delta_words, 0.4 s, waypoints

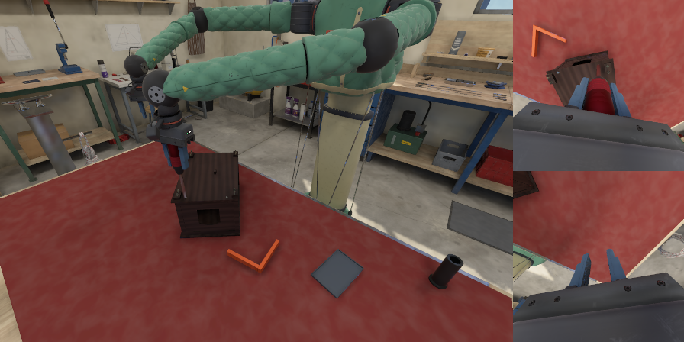R -492 393 1028, 0 100 0, -100 0 -8, 30. L -224 362 570, 0 100 0, -94 0 35, 37. Base. Camera 1434, 1 56 83, 100 -1 0

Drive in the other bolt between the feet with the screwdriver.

R right 0 tipaway 0 L left 2 near 1 close 37
